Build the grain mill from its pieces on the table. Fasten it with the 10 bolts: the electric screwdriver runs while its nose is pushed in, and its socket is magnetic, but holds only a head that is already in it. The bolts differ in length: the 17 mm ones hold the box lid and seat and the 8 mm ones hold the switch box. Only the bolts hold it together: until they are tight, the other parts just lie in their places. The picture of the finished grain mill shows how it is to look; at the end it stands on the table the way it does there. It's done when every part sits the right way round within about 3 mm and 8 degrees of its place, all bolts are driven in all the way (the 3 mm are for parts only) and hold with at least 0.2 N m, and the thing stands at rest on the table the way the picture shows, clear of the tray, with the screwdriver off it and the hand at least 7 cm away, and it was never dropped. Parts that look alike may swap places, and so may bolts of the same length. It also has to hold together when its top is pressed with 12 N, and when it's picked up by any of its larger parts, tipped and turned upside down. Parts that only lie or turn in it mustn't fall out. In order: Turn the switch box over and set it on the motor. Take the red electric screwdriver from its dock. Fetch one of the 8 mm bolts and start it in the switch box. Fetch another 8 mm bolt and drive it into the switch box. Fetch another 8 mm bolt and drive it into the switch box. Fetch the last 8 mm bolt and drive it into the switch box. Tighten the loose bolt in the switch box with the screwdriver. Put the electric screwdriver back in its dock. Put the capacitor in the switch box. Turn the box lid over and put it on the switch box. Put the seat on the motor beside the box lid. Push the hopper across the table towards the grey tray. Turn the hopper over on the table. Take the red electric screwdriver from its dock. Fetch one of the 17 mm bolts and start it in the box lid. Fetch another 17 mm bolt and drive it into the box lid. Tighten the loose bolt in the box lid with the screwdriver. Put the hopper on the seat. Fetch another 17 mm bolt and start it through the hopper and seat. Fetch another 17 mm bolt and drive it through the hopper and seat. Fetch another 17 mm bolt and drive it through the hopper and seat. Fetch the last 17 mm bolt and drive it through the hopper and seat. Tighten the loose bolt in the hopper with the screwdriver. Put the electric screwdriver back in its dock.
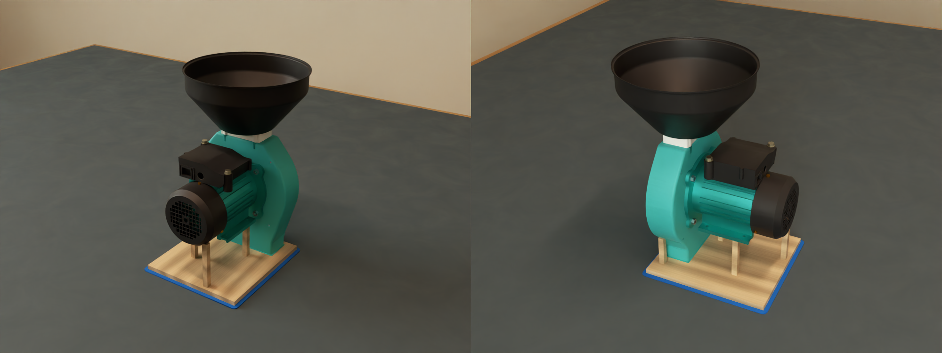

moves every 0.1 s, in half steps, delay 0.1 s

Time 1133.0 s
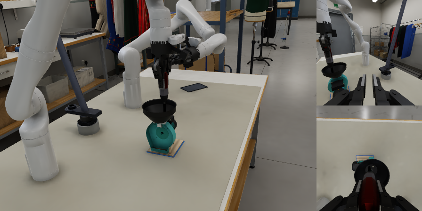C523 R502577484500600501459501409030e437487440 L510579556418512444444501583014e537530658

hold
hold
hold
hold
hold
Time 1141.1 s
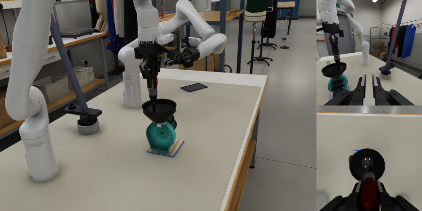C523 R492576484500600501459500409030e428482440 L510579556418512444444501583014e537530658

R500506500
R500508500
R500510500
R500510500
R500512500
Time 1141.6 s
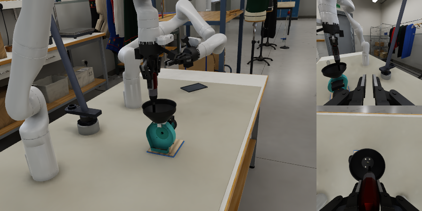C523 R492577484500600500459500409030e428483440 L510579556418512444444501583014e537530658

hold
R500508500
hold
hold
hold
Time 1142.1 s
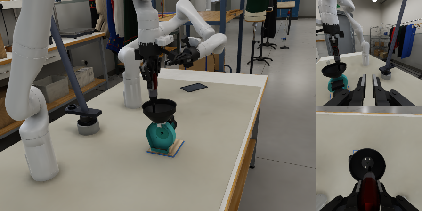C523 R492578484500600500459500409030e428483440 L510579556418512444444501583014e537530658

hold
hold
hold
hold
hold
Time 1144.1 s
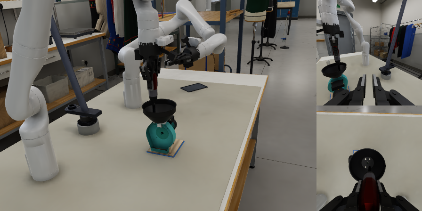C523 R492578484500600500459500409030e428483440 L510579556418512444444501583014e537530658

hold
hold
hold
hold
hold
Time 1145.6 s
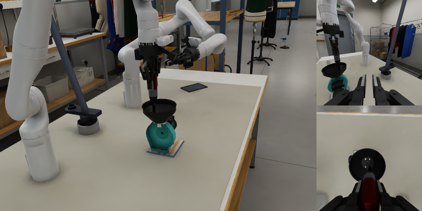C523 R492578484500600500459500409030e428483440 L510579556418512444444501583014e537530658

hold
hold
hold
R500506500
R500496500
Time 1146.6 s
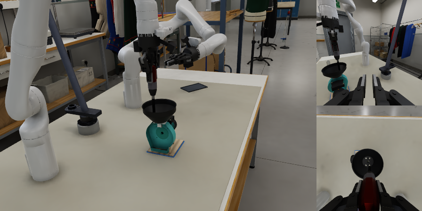C523 R491569484500600501459501409030e426481440 L510579556418512444444501583014e537530658

R501430487
R496442471500498500500
R491468441500496500500
R486488416500492500500
R482504401500492500500
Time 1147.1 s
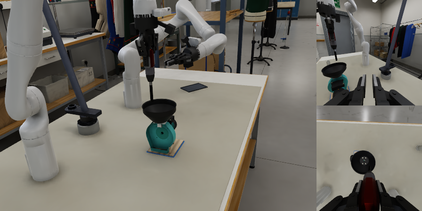C523 R490555475500600501461501408030e421480440 L510579556418512444444501583014e537530658

R481508399500490500500e453492473
R481514399500490500500
R483520398498492501500
R483524398498492501500
R484526396500492500500
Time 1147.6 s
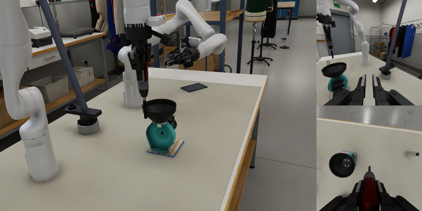C523 R485559448500600500469501405030e408478434 L510579556418512444444501583014e537530658

R484528396500492500500
R484526397500490500500e484508464
R483524400498490501500
R481526399500492500500
R482526401500492500500
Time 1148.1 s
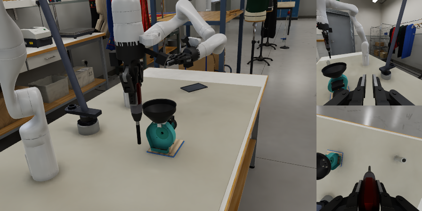C523 R481566421500600501478501402030e403479426 L510579556418512444444501583014e537530658

R484526402500490500500
R484526402498490501500
R482530401498492501500e493522446
R483530400500492500500
R483526400500492500500
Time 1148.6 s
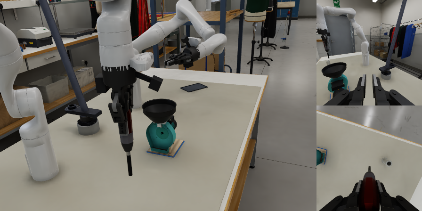C523 R476574395500600501486501401030e401483414 L510579556418512444444501583014e537530658

R482524401500490500500
R482526401499490498500
R484534422
R490538448498496501500
R497538475
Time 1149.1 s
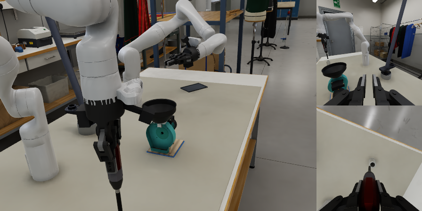C523 R472583371500600501493501400030e400491401 L510579556418512444444501583014e537530658

R499530492
R501516502
hold
hold
hold
hold
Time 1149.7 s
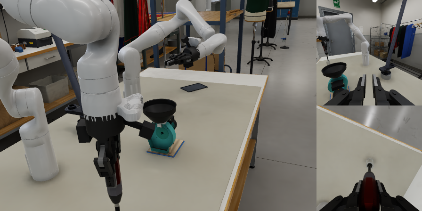C523 R471588369499600500494500400030e401493398 L510579556418512444444501583014e537530658

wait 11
R500500500
R500512500
R500530500e497510484
R500546500
R502554499
R502556499
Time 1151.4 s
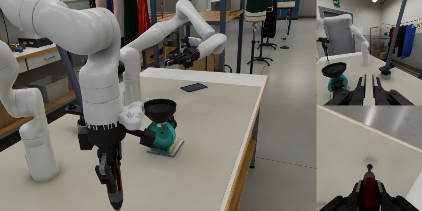C523 R472594369499600500494500400030e401495395 L510579556418512444444501583014e537530658

R500558500
R498548501
R498536501
R500526500
R502520499
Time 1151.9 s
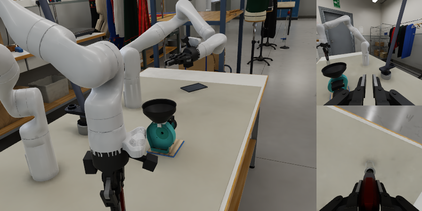C523 R472608369499600500494500400030e403498391 L510579556418512444444501583014e537530658

R500512500
hold
hold
R498500501502500499500
hold
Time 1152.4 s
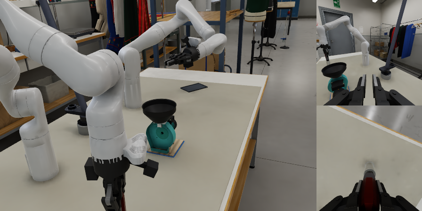C523 R472611369500600500494500400030e404499390 L510579556418512444444501583014e537530658

hold
hold
R501498502501500502520
R501500502
hold
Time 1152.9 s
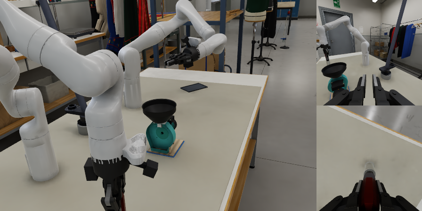C523 R472611369500600500494500400034e403499390 L510579556418512444444501583014e537530658

hold
hold
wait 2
R500492500
R500478500
R500458500
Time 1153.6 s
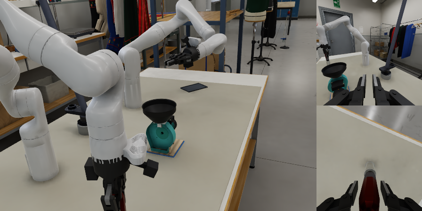C523 R472610369500600501494501400050e404499390 L510579556418512444444501583014e537530658

R497442499
R497434499e484482518
R498438501
R501450502
R500464500
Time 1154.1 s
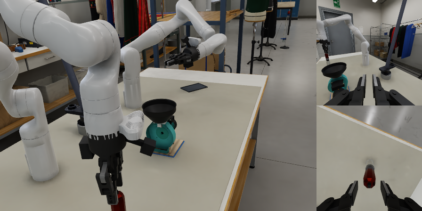C523 R471596369500600500494500400050e401495395 L510579556418512444444501583014e537530658

R500480500
R500492500
hold
hold
hold
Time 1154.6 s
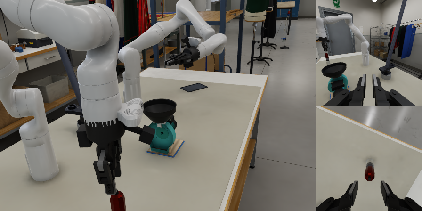C523 R471591369500600501494501400050e400494397 L510579556418512444444501583014e537530658

hold
hold
hold
hold
hold
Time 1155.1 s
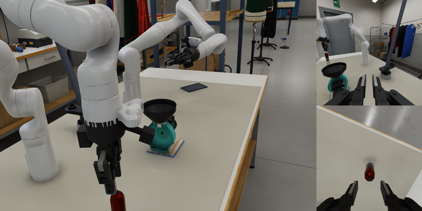C523 R471591369500600501494501400050e400494396 L510579556418512444444501583014e537530658

done
